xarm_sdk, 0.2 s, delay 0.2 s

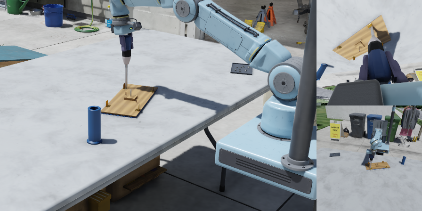R 725 -3 176, -17 -2 -99, 4 -100 1, 33. Base. Camera -467 1405 680, 55 -75 -37, -80 -60 4
arm.set_servo_cartesian([724.7, -2.5, 176.5, 179.5, 9.8, 2.2])
arm.set_gripper_position(391)
base.move(0.0, 0.0, 0.0)

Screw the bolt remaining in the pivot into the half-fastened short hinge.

arm.set_servo_cartesian([723.7, -4.0, 176.5, 179.5, 9.7, 2.2])
arm.set_gripper_position(0)
base.move(0.0, -0.1, 0.0)
